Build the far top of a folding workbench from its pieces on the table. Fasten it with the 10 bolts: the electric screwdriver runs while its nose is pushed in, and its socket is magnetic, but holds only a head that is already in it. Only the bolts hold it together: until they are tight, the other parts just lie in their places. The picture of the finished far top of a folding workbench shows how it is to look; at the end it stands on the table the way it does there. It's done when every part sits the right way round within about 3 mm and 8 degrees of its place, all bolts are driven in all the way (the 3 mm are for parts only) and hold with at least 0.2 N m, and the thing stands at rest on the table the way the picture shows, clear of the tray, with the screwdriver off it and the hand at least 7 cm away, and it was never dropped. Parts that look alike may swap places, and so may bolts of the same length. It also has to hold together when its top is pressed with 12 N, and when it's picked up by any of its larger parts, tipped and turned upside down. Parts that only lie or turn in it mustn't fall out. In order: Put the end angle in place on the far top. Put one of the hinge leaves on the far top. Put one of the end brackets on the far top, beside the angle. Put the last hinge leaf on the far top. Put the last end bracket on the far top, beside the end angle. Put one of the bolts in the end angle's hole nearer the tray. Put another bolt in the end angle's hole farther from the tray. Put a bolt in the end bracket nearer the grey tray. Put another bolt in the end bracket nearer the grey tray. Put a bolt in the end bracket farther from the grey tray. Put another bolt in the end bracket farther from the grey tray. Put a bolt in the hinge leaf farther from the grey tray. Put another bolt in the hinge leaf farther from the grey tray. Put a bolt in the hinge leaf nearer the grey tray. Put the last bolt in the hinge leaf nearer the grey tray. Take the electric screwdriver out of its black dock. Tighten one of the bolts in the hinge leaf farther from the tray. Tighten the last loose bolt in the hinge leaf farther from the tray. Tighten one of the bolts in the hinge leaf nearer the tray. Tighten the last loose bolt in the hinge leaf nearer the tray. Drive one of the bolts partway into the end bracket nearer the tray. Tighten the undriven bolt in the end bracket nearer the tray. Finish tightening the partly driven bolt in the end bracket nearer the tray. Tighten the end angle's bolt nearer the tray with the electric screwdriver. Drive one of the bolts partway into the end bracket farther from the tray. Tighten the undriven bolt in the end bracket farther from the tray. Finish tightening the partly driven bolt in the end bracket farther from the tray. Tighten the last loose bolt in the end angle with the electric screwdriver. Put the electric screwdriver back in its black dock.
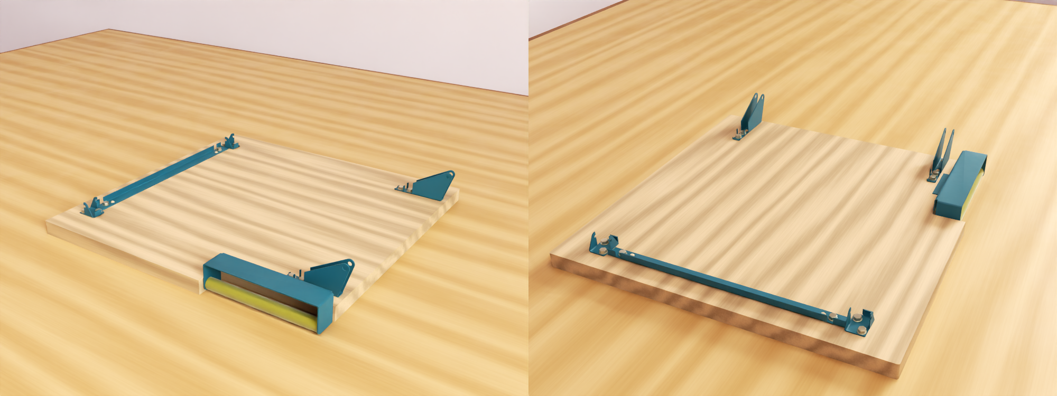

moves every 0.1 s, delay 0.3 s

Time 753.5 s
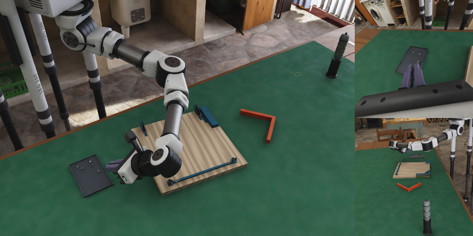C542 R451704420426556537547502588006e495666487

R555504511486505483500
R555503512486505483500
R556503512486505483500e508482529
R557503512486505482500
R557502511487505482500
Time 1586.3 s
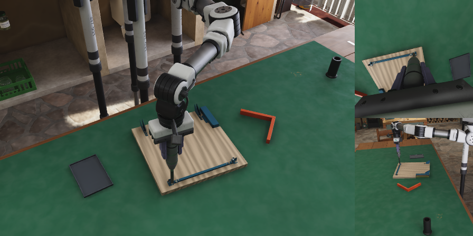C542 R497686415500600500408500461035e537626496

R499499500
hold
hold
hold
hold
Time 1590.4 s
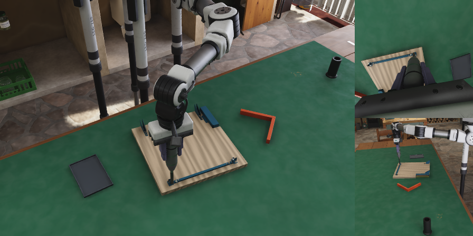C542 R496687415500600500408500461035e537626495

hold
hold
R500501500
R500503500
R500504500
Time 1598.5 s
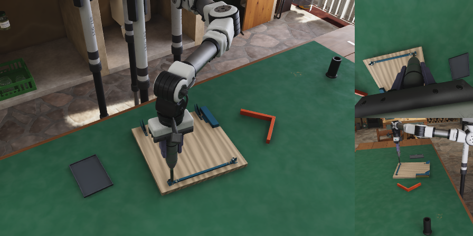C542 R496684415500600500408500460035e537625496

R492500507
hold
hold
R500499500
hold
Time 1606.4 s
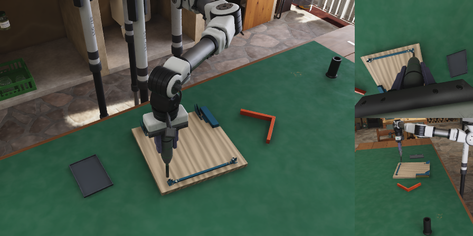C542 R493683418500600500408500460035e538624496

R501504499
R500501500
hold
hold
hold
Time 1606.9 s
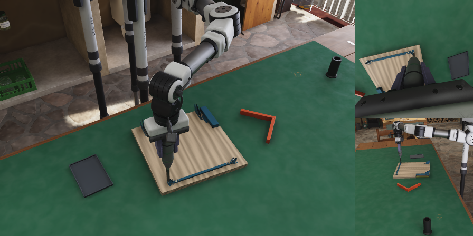C542 R494686416500600500408500461035e537625496

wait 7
R500499500
R500502500
R500505500
R500507500
R500507500
R500509500
R500509500
hold
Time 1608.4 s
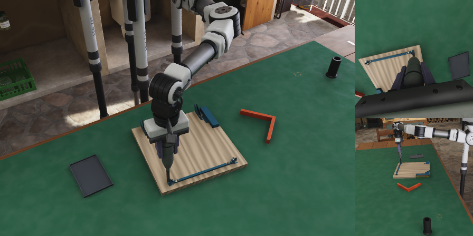C542 R493687417500600500408500460035e537626495

hold
hold
hold
hold
R500505499
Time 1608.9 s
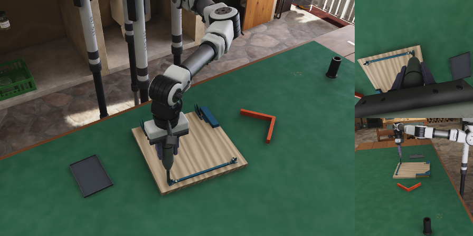C542 R493689417500600500408500460035e537627495

hold
hold
R500505500
hold
hold
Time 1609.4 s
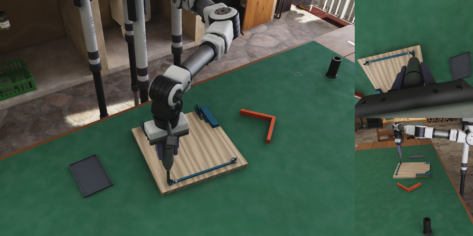C542 R494689416500600501408500460035e537627495

hold
hold
hold
hold
hold
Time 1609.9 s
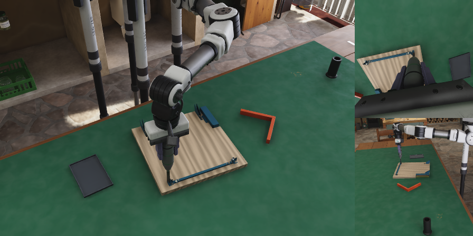C542 R494689417500600500408500460035e537627495

hold
hold
hold
hold
hold
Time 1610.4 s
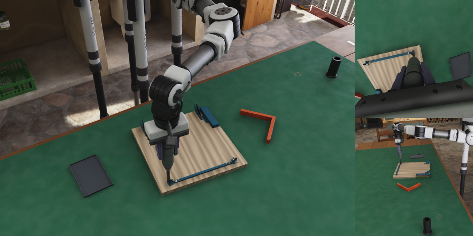C542 R494689417500600500408500460035e537627495

hold
hold
hold
hold
hold
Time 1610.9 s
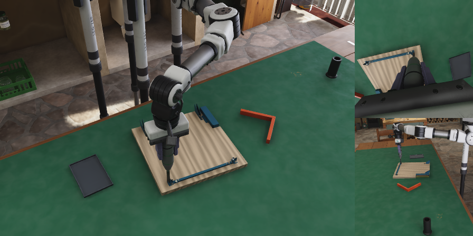C542 R494689417500600500408500460035e537627495

hold
hold
hold
hold
hold
hold
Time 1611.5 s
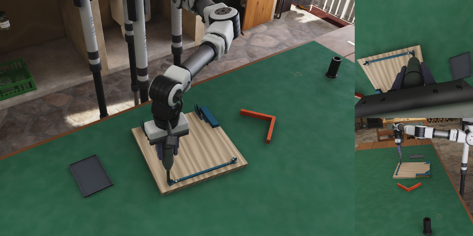C542 R494689417500600500408500460035e537627495

hold
hold
hold
hold
hold
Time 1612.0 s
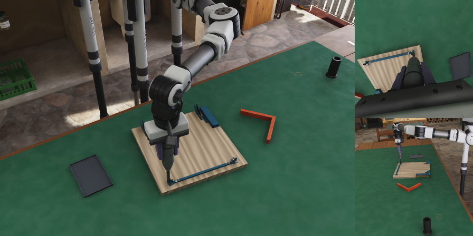C542 R494689417500600500408500460035e537627495

hold
hold
hold
hold
hold
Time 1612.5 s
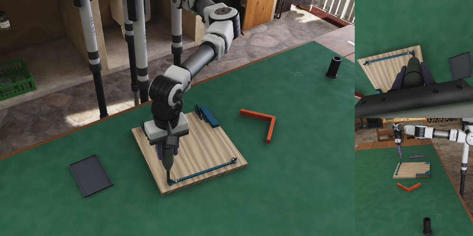C542 R494689417500600500408500460035e537627495

hold
hold
hold
hold
hold
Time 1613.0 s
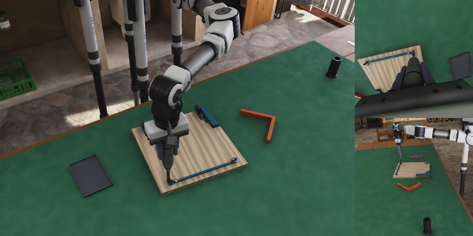C542 R494689417500600500408500460035e537627495

hold
hold
hold
hold
hold
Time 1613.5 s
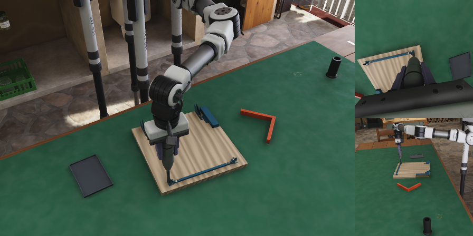C542 R494689417500600500408500460035e537627495

hold
hold
hold
hold
hold
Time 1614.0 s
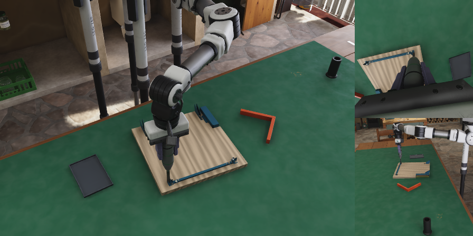C542 R494689417500600500408500460035e537627495

hold
hold
hold
hold
hold
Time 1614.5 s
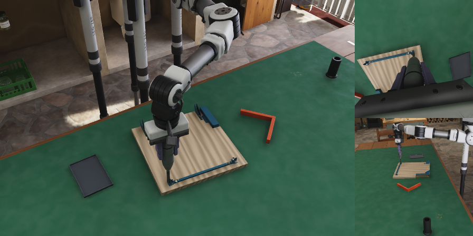C542 R494689417500600500408500460035e537627495

hold
hold
hold
hold
hold
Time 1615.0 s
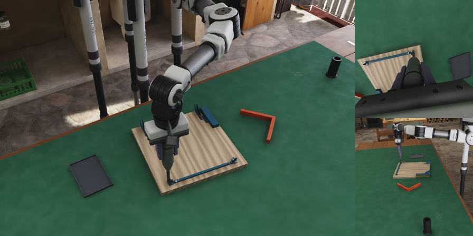C542 R494689417500600500408500460035e537627495

R500504500
R500500500
R500497500
R500498500
R500499500
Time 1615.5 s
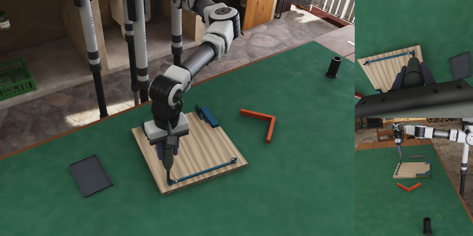C542 R494689417500600500408500460035e537627495

R500498500
R500497500
hold
hold
hold
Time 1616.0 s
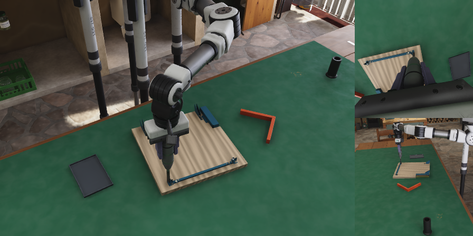C542 R494688417500600500408500460035e537626496

hold
hold
hold
hold
hold
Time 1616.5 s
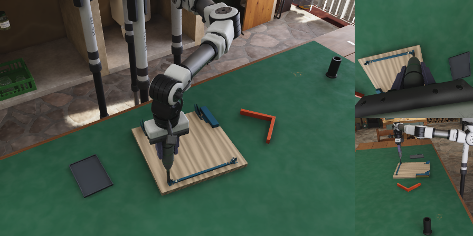C542 R494688416500600500408500460035e537626496

R500497501
R500497501
R500498500
R500499500
hold
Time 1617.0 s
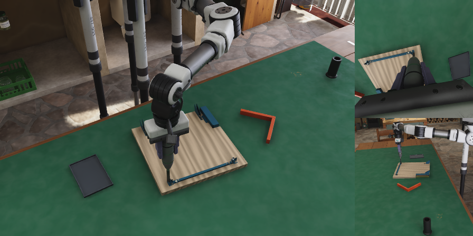C542 R494687417500600500408500460035e537626496

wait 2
R500497500
R500494500
R500490500
R500486500
R501487500
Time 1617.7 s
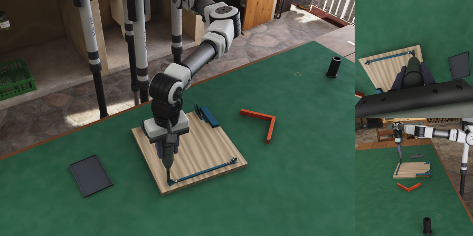C542 R494687417500600500408500460035e537626496

R503492501
R507498503
R511500505
R512500505
R510499504
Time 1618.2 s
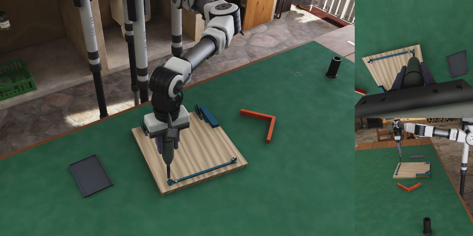C542 R494682417500600500408500461035e537624496

R506499503
hold
hold
hold
hold
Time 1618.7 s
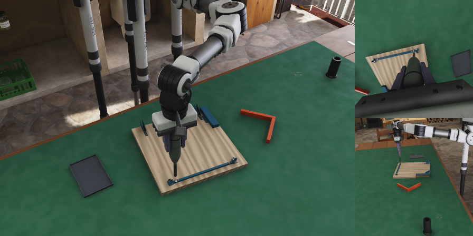C542 R499683419500600500408500460035e542623498

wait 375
R501500499
R502502497
R502505496
R501507496
R500506497
R501504499
R501502500
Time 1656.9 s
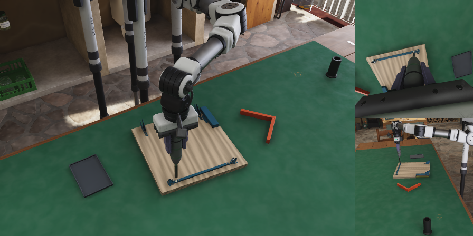C542 R500684418500600500408500460035e542624498

R501502500
R500501500
R499501500
R499500501
R500500502
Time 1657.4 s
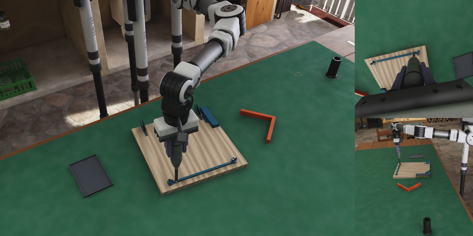C542 R500687417500600500408500461035e541626497

R500500502
R500500503
R499500503
R500500503
hold
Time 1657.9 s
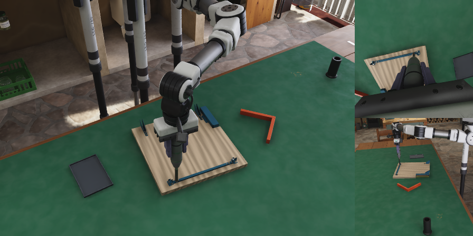C542 R500687417500600499408500460035e542625497

hold
hold
hold
hold
hold
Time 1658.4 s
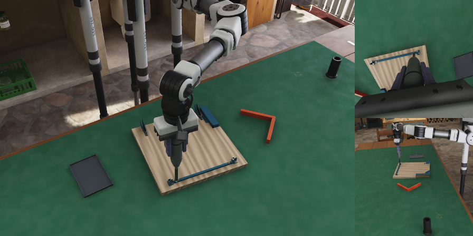C542 R500687418500600499408499461035e543625498

hold
hold
hold
hold
hold
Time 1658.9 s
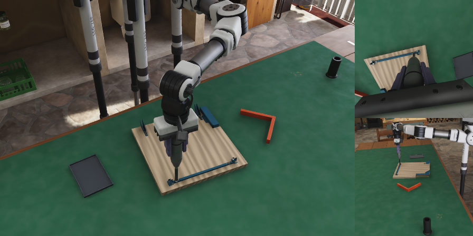C542 R500687418500600499408499461035e543625498

hold
hold
hold
hold
R500501502
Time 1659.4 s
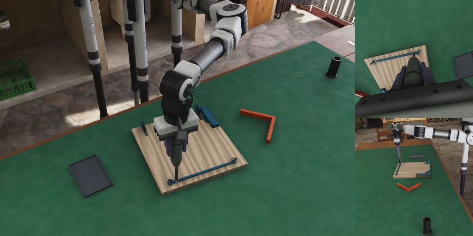C542 R500687418500600499408499461035e543625498

R500501503
hold
hold
hold
hold
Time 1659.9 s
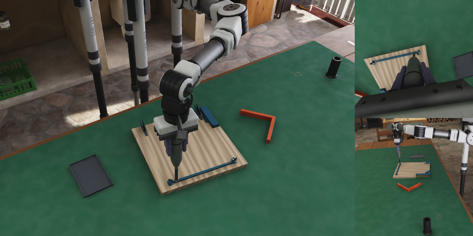C542 R500687418500600499408499461035e543625498

hold
hold
hold
hold
hold
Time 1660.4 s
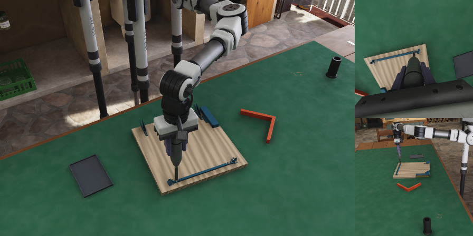C542 R500687419500600500408500461035e543625498

hold
hold
hold
hold
R500499500
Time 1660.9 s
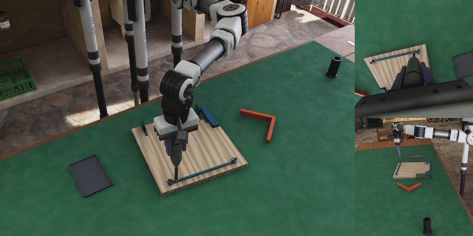C542 R500687419500600500408500461035e543625498

R500495500
R499491500
R498488500
R498489501
hold
hold
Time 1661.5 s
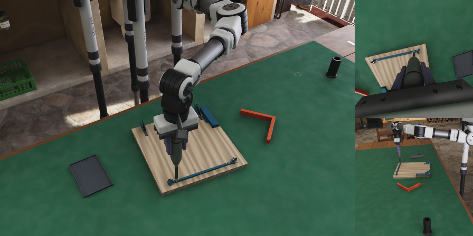C542 R500685419500600500408500461035e543624498

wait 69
R500500499
R501502498
R501505497
R501506497
R500505498
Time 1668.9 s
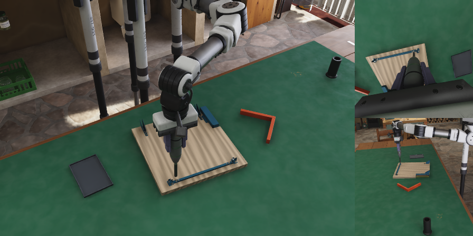C542 R499683419500600500408500460035e543623498

R500503499
R500502500
R501502500
hold
R500500500
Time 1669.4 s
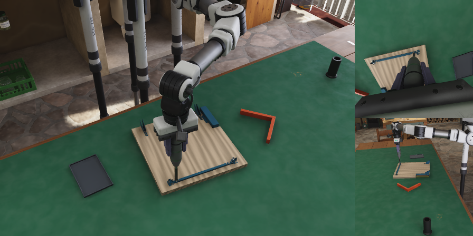C542 R500686417500600500408500461035e542625497

hold
R500500501
hold
R500500500
hold
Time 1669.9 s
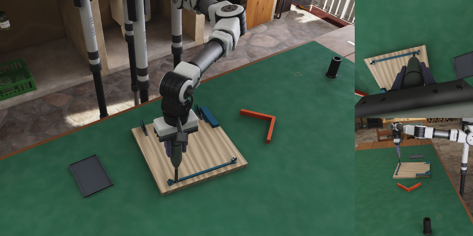C542 R500687417500600500408500460035e542625497

R500500500
hold
hold
hold
hold
hold
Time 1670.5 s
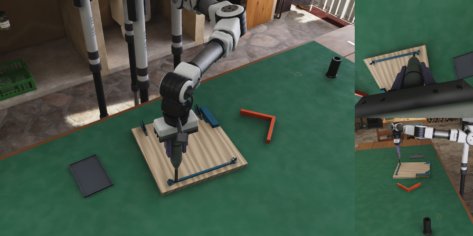C542 R500687417500600500408500461035e542626497

hold
hold
hold
hold
hold
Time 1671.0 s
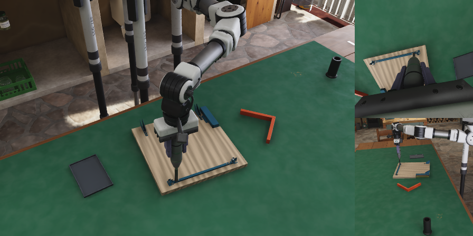C542 R500687417500600500408500461035e542626497

hold
hold
R500501500
R500503500
R500505500
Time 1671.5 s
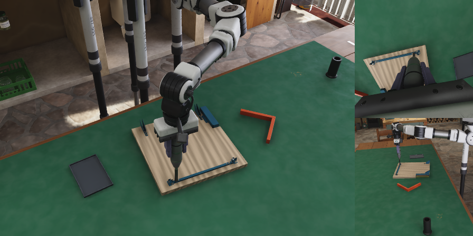C542 R500687417500600500408500461035e542626497

R500507500
R500507500
R500508500
hold
R500507500
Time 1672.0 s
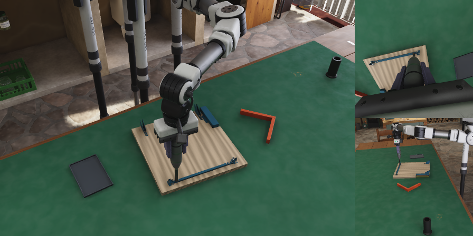C542 R500688417500600500408500460035e542626497

hold
hold
hold
hold
hold
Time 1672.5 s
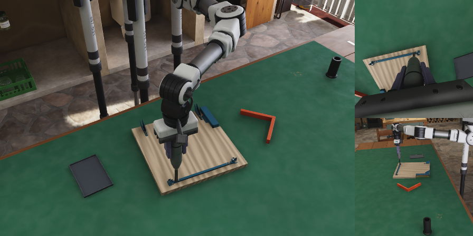C542 R500689417500600500408500460035e542626497

hold
hold
hold
hold
hold
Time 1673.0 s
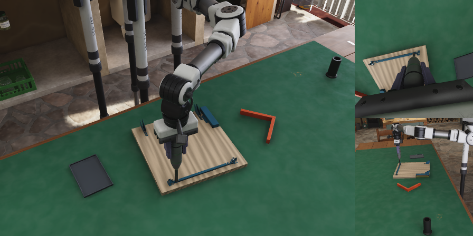C542 R500689417500600500408500460035e542626497

hold
hold
hold
hold
hold
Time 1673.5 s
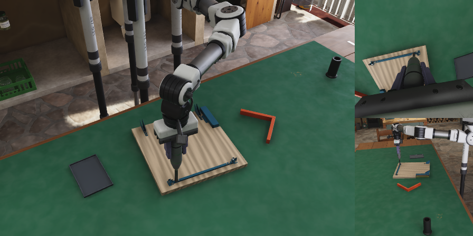C542 R500689417500600500408500460035e542626497

hold
hold
hold
hold
hold
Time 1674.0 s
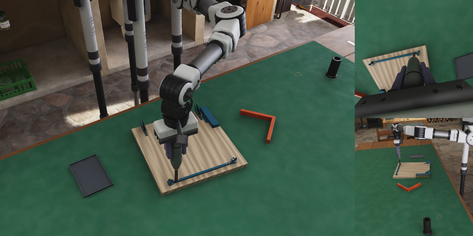C542 R500689417500600500408500460035e542627497

hold
hold
hold
hold
hold
